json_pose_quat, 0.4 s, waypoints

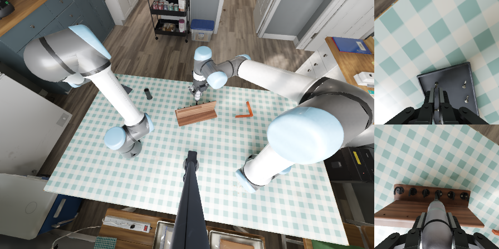R 434 16 190, 2 0 -100, 48 -88 0, 35. L 521 705 38, -3 -4 -100, 83 -56 0, 6. Camera -100 9 842, 42 6 -91, 15 -99 0
{"right": {"position": [0.434, 0.016, 0.190], "rotation": [0.000, -0.968, -0.249, -0.008], "gripper": 0.035}, "left": {"position": [0.521, 0.705, 0.038], "rotation": [0.013, 0.882, 0.471, -0.022], "gripper": 0.006}}

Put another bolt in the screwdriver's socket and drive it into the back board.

{"right": {"position": [0.434, 0.016, 0.185], "gripper": 0.026}, "left": {"position": [0.521, 0.704, 0.028], "rotation": [0.013, 0.881, 0.472, -0.022], "gripper": 0.008}}
